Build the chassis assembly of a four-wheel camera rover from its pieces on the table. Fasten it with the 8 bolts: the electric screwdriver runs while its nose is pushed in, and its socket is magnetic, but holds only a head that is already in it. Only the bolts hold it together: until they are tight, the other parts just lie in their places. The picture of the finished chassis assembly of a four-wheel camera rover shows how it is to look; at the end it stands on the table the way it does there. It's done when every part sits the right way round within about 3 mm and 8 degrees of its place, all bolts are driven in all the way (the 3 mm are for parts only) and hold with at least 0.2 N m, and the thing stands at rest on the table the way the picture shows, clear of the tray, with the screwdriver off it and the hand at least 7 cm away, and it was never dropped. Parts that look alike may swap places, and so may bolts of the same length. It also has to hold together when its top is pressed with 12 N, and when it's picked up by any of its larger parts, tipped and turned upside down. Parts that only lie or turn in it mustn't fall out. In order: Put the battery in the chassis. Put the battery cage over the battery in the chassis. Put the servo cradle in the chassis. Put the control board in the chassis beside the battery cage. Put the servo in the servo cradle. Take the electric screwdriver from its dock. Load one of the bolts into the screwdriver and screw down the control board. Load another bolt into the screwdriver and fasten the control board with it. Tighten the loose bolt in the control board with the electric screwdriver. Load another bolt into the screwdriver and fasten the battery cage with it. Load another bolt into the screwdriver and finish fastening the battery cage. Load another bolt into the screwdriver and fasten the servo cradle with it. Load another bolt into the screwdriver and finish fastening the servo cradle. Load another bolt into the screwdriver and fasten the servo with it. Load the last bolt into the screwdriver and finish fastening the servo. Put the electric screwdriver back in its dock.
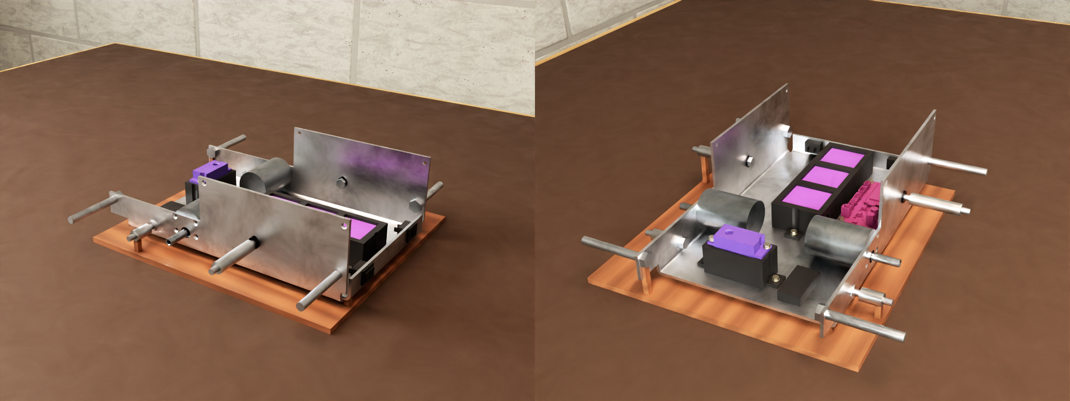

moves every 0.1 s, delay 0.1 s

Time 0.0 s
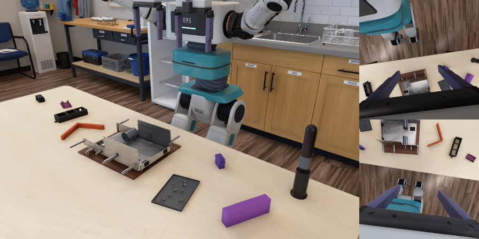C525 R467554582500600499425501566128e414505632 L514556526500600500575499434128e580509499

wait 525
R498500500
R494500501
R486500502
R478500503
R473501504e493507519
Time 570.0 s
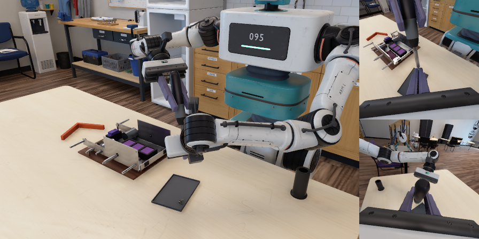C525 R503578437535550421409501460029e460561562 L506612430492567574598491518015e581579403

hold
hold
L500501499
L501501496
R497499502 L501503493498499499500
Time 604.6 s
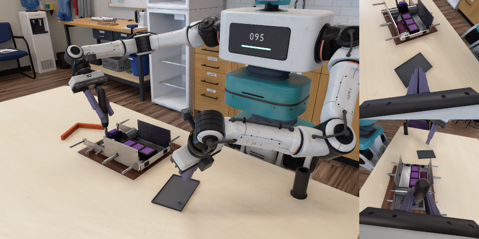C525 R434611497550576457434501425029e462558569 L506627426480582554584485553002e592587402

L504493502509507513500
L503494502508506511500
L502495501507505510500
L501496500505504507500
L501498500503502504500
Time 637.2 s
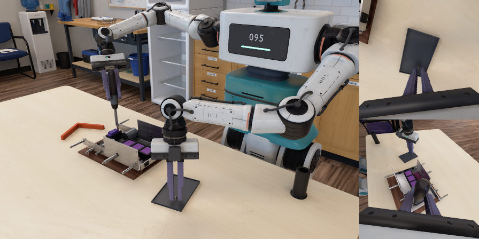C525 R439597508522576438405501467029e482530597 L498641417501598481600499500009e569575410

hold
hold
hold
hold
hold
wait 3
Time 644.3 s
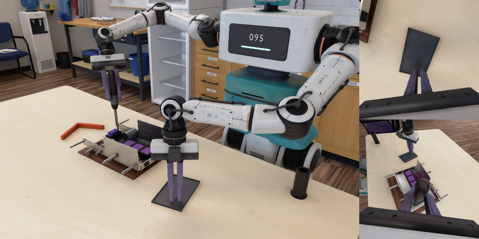C525 R439598508522576438405501467029e482530597 L498642416501598481600499503009e569575411

R500505500 L500505499
R500503500 L500504500
R500502500
R500502500
R500501500 L500501500
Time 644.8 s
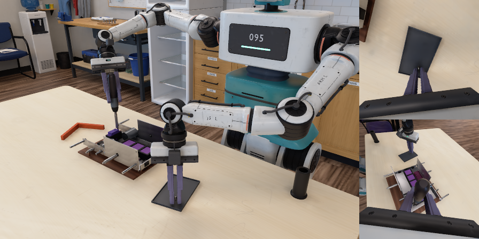C525 R439601508522576438405501467029e481531597 L498643416501598481600499503009e569576411

Le500497499
L500501500500499500491
hold
hold
hold
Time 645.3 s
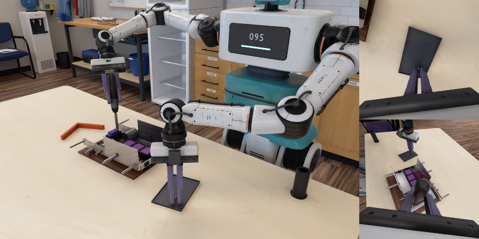C525 R439601508522576438405501467029e481531597 L498643416501598481600500503003e569575411

hold
hold
hold
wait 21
R500500500
R500501500
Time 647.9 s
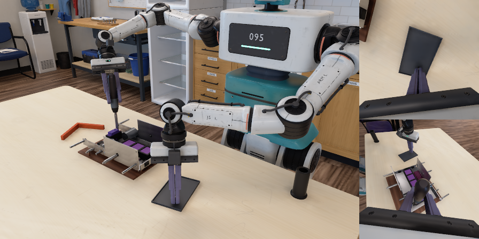C525 R439601508522576438405501467029e481531597 L498643416501598481600500503002e569575411

R500502500
R500502500
R500501501
R500500501
hold
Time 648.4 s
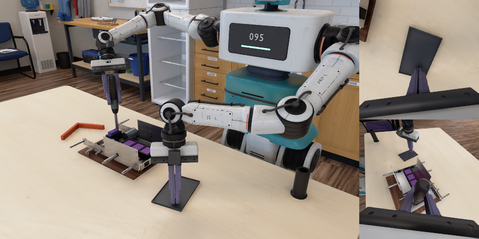C525 R439602508522576438405501468029e481531597 L498643416501598481600500503002e569575411

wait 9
R500500500
hold
hold
hold
hold
hold
hold
R500501500
R500503501
R500505501
R501507501
R501507500 L500499500
R501506500 L500496500
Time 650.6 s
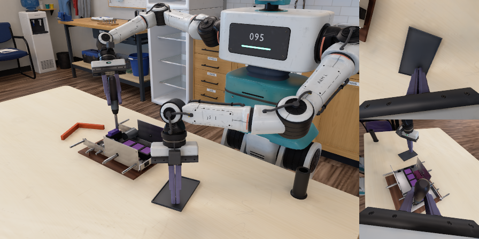C525 R439603508521575438405500468029e481531597 L498643416501598481600499503001e569575411

R501506500501500499500 L500491500
L499487500
L500486501503499501500
L501486502505498502500
R501506500 L502489503509497503500
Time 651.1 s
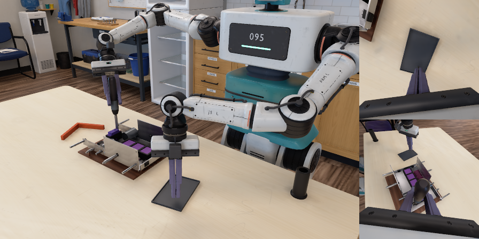C525 R439603508521576438405500468029e481531596 L499636417499599486600502505001e570573409

R500506501 L503492504512496504500
L504494505514495505500
R500506500 L505494506515495506500
L505494506516495505500
R501506500 L504494506516495504500
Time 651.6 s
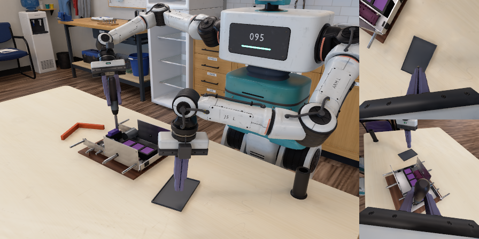C525 R439603508522576438405501468029e480531596 L501633420490599510599508515001e580577403

L504494507516494504500e518507492
R501507500 L504493506516494504500
L505493505516495504500
L505493505517495503500
L505493506517495503500
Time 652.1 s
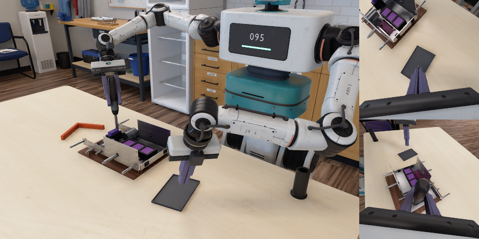C525 R439604508522576438405501468029e480531596 L504629423481590538596509528001e590582400

L505492506517496502500
L505491505516496502500
R501507500 L505491505516496502500
L505493504515496502500
L504494503513497501500
